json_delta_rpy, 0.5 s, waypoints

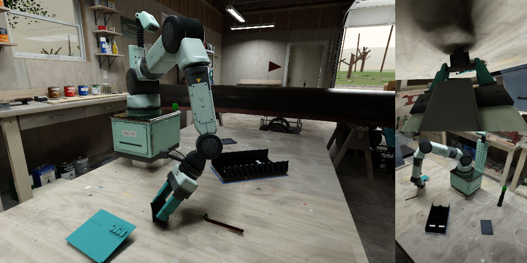R 298 -356 49, -46 -44 -77, 69 -72 0, 63. Camera 613 -800 418, -40 88 -26, 91 42 1

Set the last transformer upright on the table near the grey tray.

{"arm": {"position": {"x": 21.8, "y": 61.7, "z": 45.7}, "rotation": {"roll": 9.1, "pitch": -4.3, "yaw": 3.8}, "grip": 0.56}}
